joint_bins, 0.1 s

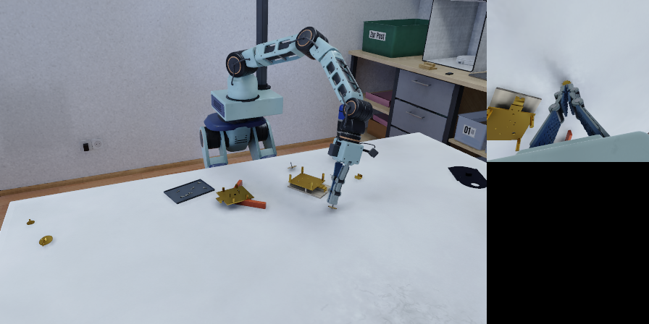R joints -29 67 -34 63 13 50 112, 705 50 40, 18 -32 -93, 95 -19 25, 3. Torso joints 324. Base. Camera 1588 -572 663, -85 31 -43, 35 94 -1

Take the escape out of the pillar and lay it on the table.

128 128 128 128 128 128 128 0 128 128 128 128
